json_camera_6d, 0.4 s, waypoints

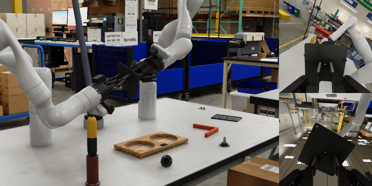R -66 -53 1437, 67 -43 61, -70 -8 71, 40. L -26 -62 1476, -67 42 -61, -72 -56 41, 19. Camera 1275, 1 -98 -18
{"right": {"position": [-0.066, -0.053, 1.437], "rotation": [0.255, 0.899, 0.355, -0.698, -0.083, 0.711], "gripper": 0.040}, "left": {"position": [-0.026, -0.062, 1.476], "rotation": [0.170, -0.711, -0.682, -0.719, -0.562, 0.408], "gripper": 0.019}}

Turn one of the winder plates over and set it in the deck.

{"right": {"position": [-0.066, -0.053, 1.437], "rotation": [0.255, 0.899, 0.356, -0.698, -0.083, 0.711], "gripper": 0.030}, "left": {"position": [-0.030, -0.059, 1.473], "rotation": [0.170, -0.712, -0.682, -0.720, -0.562, 0.407], "gripper": 0.019}}
